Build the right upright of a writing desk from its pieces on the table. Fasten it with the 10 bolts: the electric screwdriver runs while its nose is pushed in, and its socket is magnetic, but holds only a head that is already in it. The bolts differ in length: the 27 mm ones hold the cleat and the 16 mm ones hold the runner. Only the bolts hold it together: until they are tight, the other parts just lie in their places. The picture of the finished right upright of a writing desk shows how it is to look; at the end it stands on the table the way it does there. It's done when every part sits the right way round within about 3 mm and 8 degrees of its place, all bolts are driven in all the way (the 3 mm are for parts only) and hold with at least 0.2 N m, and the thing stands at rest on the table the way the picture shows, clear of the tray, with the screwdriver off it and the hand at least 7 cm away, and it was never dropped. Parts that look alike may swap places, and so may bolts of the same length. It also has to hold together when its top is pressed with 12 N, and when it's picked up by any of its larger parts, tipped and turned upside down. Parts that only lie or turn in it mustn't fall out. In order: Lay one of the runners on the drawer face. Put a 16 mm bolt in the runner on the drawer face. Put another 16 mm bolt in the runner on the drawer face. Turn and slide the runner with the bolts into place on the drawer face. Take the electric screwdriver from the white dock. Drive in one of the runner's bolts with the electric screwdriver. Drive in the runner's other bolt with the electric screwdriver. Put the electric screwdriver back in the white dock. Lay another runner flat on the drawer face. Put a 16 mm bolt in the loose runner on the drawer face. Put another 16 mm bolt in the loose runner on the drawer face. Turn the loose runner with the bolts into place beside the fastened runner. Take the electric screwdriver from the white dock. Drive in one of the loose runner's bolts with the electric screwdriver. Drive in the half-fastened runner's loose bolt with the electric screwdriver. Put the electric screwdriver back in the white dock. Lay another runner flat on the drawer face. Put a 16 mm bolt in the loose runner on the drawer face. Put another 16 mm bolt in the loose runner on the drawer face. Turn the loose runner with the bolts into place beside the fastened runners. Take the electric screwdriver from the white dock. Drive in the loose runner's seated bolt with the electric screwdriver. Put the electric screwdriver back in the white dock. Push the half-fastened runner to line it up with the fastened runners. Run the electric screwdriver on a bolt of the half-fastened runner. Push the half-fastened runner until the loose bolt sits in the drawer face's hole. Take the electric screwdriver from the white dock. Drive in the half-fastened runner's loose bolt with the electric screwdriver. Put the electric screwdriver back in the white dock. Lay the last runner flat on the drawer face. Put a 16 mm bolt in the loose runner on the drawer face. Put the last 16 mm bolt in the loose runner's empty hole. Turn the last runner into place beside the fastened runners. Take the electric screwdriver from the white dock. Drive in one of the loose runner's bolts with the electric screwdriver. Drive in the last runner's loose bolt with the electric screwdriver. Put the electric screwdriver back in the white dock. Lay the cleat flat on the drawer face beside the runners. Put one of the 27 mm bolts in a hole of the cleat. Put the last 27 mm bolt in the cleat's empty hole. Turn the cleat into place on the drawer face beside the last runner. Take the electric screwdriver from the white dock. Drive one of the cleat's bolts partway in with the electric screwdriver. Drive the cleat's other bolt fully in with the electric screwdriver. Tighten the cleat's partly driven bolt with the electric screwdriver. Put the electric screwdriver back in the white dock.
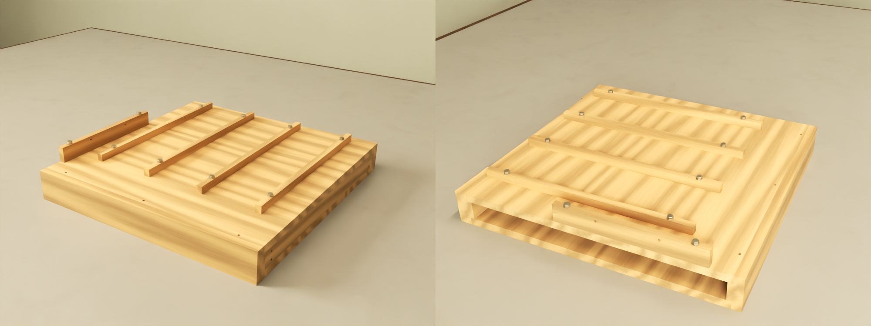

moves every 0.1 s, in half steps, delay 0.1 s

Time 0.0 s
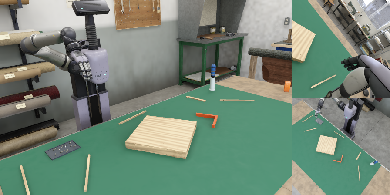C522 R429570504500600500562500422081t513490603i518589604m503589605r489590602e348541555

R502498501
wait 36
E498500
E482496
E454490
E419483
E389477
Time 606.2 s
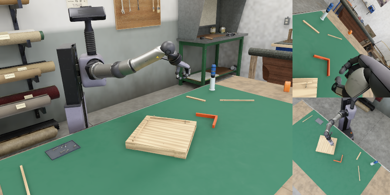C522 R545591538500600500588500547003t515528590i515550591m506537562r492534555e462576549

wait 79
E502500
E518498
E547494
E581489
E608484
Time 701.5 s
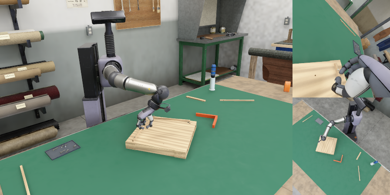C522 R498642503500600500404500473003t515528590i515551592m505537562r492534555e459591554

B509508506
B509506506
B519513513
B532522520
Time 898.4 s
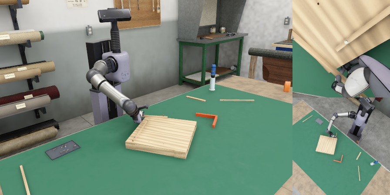C522 R491654565535517592493598484000t517531590i516548591m505537553r491536546e422590571

Rt501506498
hold
hold
hold
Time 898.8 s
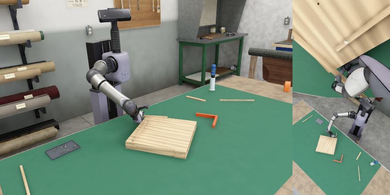C522 R491654565535517592493598484000t516531590i516548591m505537553r491536546e422590571

hold
hold
hold
hold
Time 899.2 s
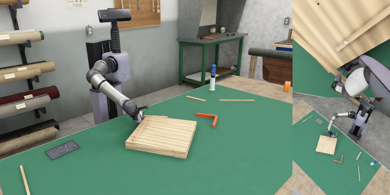C522 R491654565535517592493598484000t516531590i516548591m505537553r491536546e422590571

hold
hold
R501496503e496508501
R502494501
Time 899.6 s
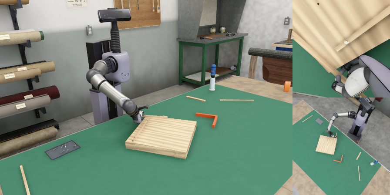C522 R491654565535517592493598484000t516531590i516548591m505537553r491536546e422590571

R500492500503504499500t500506497
R502488501505508498500
R502490501508514496500
R503494499508516496500
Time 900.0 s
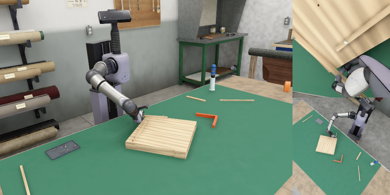C522 R491653565536516592493599485000t516531590i516548591m505537553r491536546e421591571

R503498499508518496500t501505498
R501504498508518496500
R500506500
R500508500
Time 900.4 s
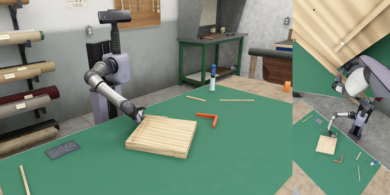C522 R491652564545512589494599490000t516531590i516548591m505537553r491536546e418592572

R502506501
R502504501500502500500
hold
hold
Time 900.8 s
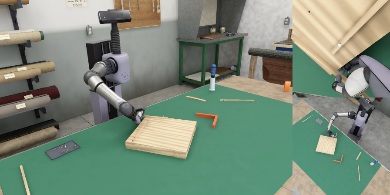C522 R492654564548510587494599492000t516531590i516548591m505537553r491536546e418593572

hold
hold
hold
hold
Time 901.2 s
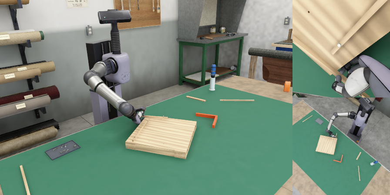C522 R492654564548510587494599492000t516531590i516548591m505537553r491536546e418593572

hold
hold
hold
hold
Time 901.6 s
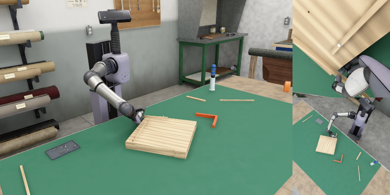C522 R492654564548510587494599492000t516531590i516548591m505537553r491536546e418593572

hold
hold
hold
hold
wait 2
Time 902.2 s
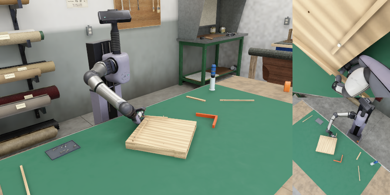C522 R492654564548510587494599492000t516531590i516548591m505537553r491536546e418593572

hold
hold
hold
hold
Ri501495497
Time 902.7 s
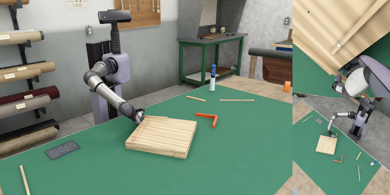C522 R492654564548510587494599492000t516531590i516548591m505537553r491536546e418593572

Rt500505497
hold
hold
hold
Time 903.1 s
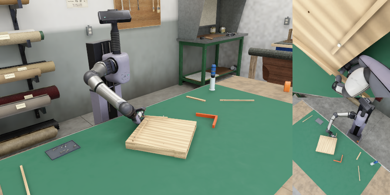C522 R492654564548510587494599492000t516531590i516548591m505537553r491536546e418593572

hold
hold
hold
hold
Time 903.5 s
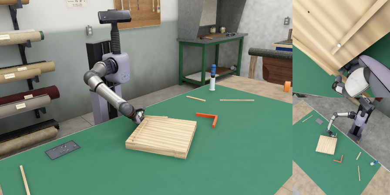C522 R492654564548510587494599492000t515531590i516548591m505537553r491536546e418593572

hold
hold
hold
hold
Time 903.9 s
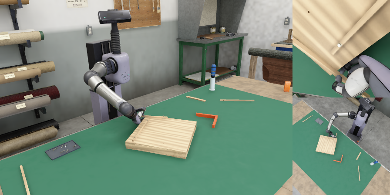C522 R492654564548510587494599492000t515531590i516548591m505537553r491536546e418593572

hold
hold
hold
hold
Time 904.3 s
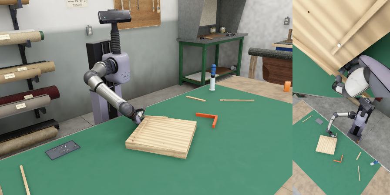C522 R492654564548510587494599492000t515531590i516548591m505537553r491536546e418593572

hold
hold
hold
hold
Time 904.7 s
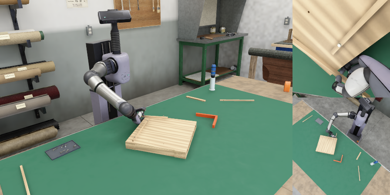C522 R492654564548510587494599492000t515531590i516548591m505537553r491536546e418593572

hold
Rt501505498
hold
Rt501504498i501496498
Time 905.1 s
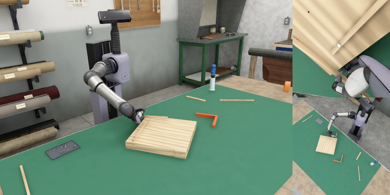C522 R492654564548510587494599492000t515531590i516548591m505537553r491536546e418593572

Ri500497499
Rt500503499m500500501r501500501
hold
Rt500502499i500498499r500500501
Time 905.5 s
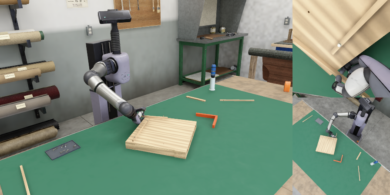C522 R492654564548510587494599492000t516531590i515548591m505537553r491536547e418593572

Rt500501500i500499500m500500499r499500500
Rt500499500i500501500m500500499r499500499
Rt500498500i500502500
Rt500496499i500504499
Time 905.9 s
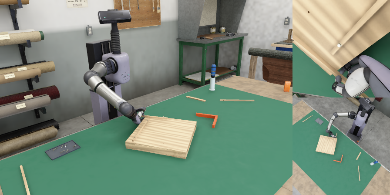C522 R492654564548510587494599492001t515530591i515549592m505537553r491536547e418593572

Rt501497500
Rt500497500m500500502r500499501
Rm500499503r501499503
Ri500502501
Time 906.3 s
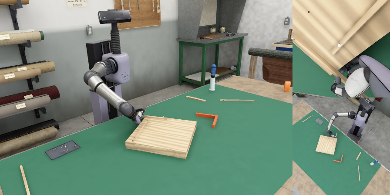C522 R492654564548510587494599492005t516527590i515552591m505537553r491536547e418593572

hold
hold
Ri499502501
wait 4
Ri500501500
hold
Ri500501499
hold
hold
Ri500502500
hold
hold
hold
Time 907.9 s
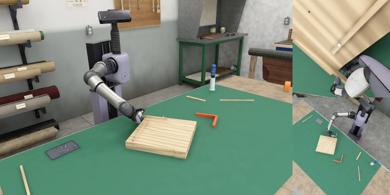C522 R492654564548510587494599492007t515525590i515553591m505536556r492535549e418593572

Ri500502501
hold
Ri500503501
hold
hold
hold
hold
Ri499502500
hold
hold
R499500502
hold
hold
Ri500501501
hold
hold
hold
Ri500501500
hold
hold
hold
hold
Ri500501499
hold
hold
hold
hold
hold
Ri499502501
hold
hold
hold
hold
hold
hold
hold
Ri500501500
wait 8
Ri500501501
hold
hold
Ri500501500
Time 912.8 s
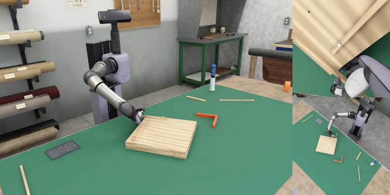C522 R492654564548510587494599491007t515525590i515553592m505536556r492535549e418593572

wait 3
R499500502496498501500i500502500
R499498502480494508500
R499498502462488516500t500499500
R499496502447482523500i500502500
R499496504437480526500m500500502r500499502
